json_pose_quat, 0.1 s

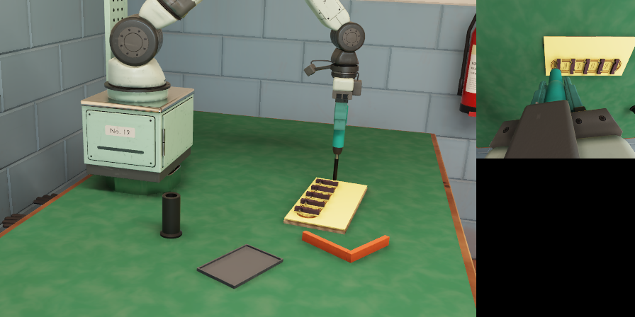R 495 118 183, 1 0 -100, 7 -100 0, 34. Camera 577 -1385 552, -21 93 -31, 97 24 4
{"arm": {"position": [0.495, 0.118, 0.183], "rotation": [0.002, -0.999, -0.033, -0.003], "gripper": 0.034}}

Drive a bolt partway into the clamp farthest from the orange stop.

{"arm": {"position": [0.495, 0.118, 0.181], "gripper": 0.000}}
